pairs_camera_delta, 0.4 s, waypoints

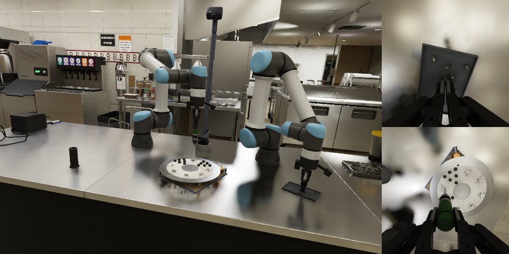R 25 -11 1201, -6 97 24, -2 24 -97, 30. L 521 278 1062, -7 96 26, -51 19 -84, 2. Camera 532, 5 -97 -25

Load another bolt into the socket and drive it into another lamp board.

R: position x=-3 y=+12 z=+1 rotation rx=-0.1 ry=-0.1 rz=+0.1 grip=-30 | L: position x=+0 y=+2 z=+1 rotation rx=+0.1 ry=+0.0 rz=+0.1 grip=-2
